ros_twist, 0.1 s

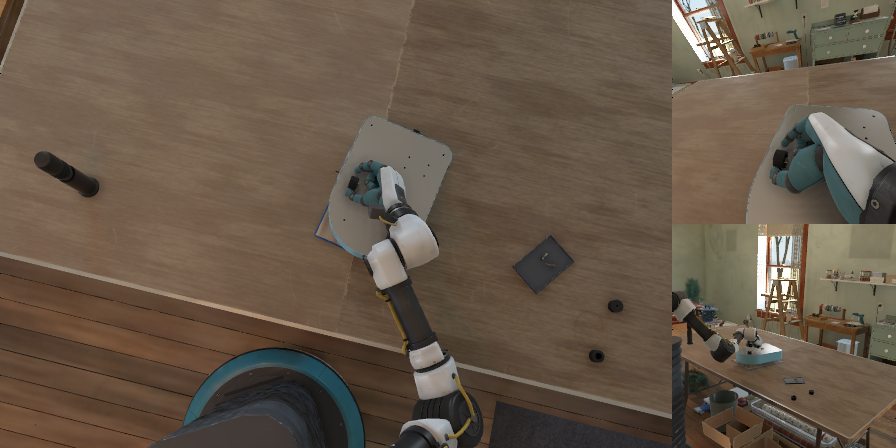R 540 -407 106, 45 58 -68, 79 -62 -1, 22, tips 15 21 124, 15 73 126, 6 43 74, -10 40 66, -21 39 60. Base. Camera 251 -275 1259, 18 -6 -98, -29 -96 0

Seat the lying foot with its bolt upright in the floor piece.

twist: {linear: {x: -0.016, y: -0.004, z: -0.013}, angular: {x: 0.00, y: 0.00, z: 0.00}}
gripper: {position: 0.022}
thumb: {thumb_x: 0.000, thumb_y: 0.000, thumb_z: 0.000}
index: {index_x: 0.000, index_y: 0.000, index_z: 0.000}
middle: {middle_x: 0.000, middle_y: 0.000, middle_z: 0.000}
ring: {ring_x: 0.000, ring_y: 0.000, ring_z: 0.000}
little: {little_x: 0.000, little_y: 0.000, little_z: 0.000}
cmd_vel: {linear: {x: 0.000, y: 0.000}, angular: {z: 0.00}}
